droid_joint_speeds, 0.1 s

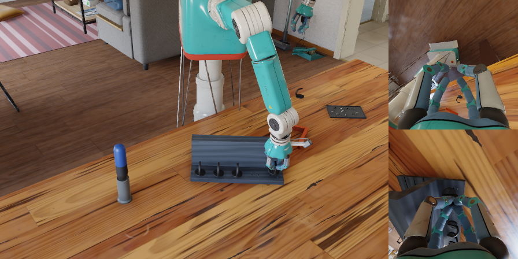R joints 25 107 -96 95 155 -31 84, 147 -623 833, 6 25 -97, -79 -58 -20, 7, tips 0 -12 122, 10 0 122, 0 9 122, -10 0 123. L joints 64 54 -66 77 -85 95 71, 469 320 940, -30 -4 -95, 77 58 -27, 26, tips 0 19 123, 19 0 123, 0 -20 123, -19 0 123. Torso joints 513. Base. Camera -208 -1741 1702, 7 84 -54, 100 -8 0

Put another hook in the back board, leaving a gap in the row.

[0.04, 0.10, -0.05, 0.40, -0.69, 0.68, 0.71, 1.00, 0.000, 0.000, 0.000, 0.000, 0.000, 0.000, 0.000, 0.000, 0.000, 0.000, 0.000, 0.000, 0.00, 0.00, 0.00, 0.00, 0.00, 0.00, 0.00, 0.79, 0.000, 0.000, 0.000, 0.000, 0.000, 0.000, 0.000, 0.000, 0.000, 0.000, 0.000, 0.000, 0.000, 0.000, 0.000, 0.00]
